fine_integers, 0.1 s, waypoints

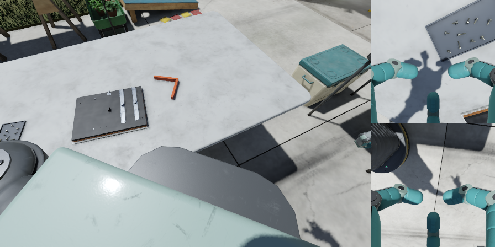R 390 -348 1025, -1 0 -100, 35 -93 -1, 30, tips 0 -23 133, 20 12 133, -20 12 132. L 64 794 875, 0 0 -100, 80 60 0, 44, tips 0 30 133, 26 -15 133, -26 -15 133. Base. Head 20 59. Camera 96 16 1385, 48 18 -86, 34 -94 -1
39049,-34838,102530,-30854,-5656,157,3011,0,-2322,13251,1997,1171,13277,-1957,1167,13246,6427,79404,87531,-14060,-28047,-2,4420,0,3009,13263,2593,-1529,13275,-2617,-1486,13297,0,0,0,3469,10211

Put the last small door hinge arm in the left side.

38311,-33910,103162,-30867,-5668,124,3004,0,-2317,13251,1974,1162,13269,-1959,1176,13239,5791,80206,86833,-13997,-28143,51,4317,0,2965,13265,2569,-1459,13222,-2536,-1445,13295,-6429,6877,89,3452,10214
